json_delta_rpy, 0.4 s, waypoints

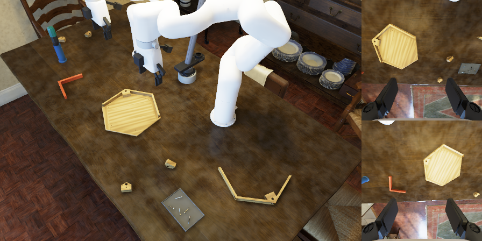R 363 -147 379, 0 1 -100, 4 100 1, 89. L 354 172 335, 1 0 -100, -3 100 0, 89. Camera 828 887 1084, -42 -48 -77, -75 66 0

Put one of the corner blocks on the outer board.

{"right": {"position": {"x": -16.0, "y": -63.3, "z": -26.8}, "rotation": {"roll": 3.3, "pitch": 1.2, "yaw": -24.6}, "grip": 0.94}, "left": {"position": {"x": -9.0, "y": 67.7, "z": -26.5}, "rotation": {"roll": -1.4, "pitch": -4.4, "yaw": 21.6}, "grip": 0.87}}
